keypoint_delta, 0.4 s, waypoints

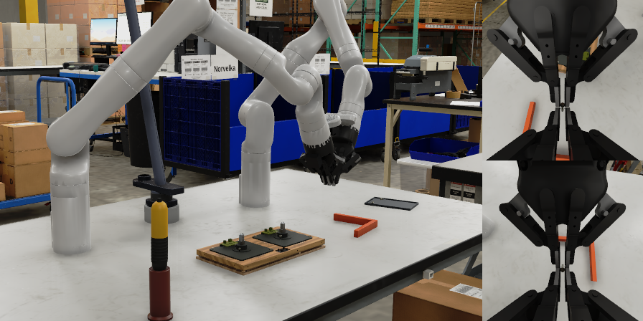R 233 360 1743, 28 82 49, 87 0 -49, 6. L 255 367 1781, -29 81 -51, -87 0 49, 8. Camera 1275, 0 18 98, 100 -1 0

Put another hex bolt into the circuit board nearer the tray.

R491484488503501495494500503 L514489521497501506504501500
